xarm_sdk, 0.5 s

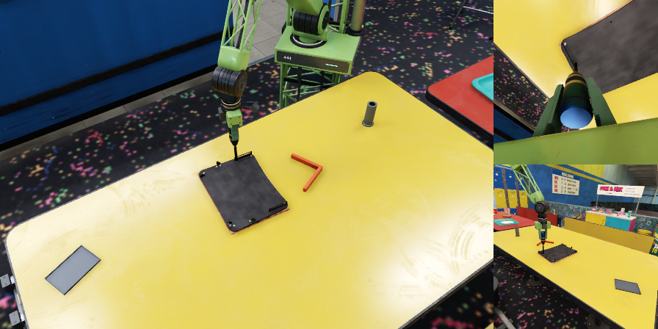R 792 -98 917, -1 1 -100, 84 54 0, 36. Base. Camera 1821 346 1971, -63 -25 -73, -33 94 -3
arm.set_servo_cartesian([792.3, -97.6, 916.8, -179.8, -0.5, 122.7])
arm.set_gripper_position(295)
base.move(0.0, 0.0, 0.0)

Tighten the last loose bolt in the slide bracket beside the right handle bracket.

arm.set_servo_cartesian([790.3, -97.5, 917.8, -179.6, -0.2, 100.8])
arm.set_gripper_position(215)
base.move(-0.2, 0.1, 0.0)
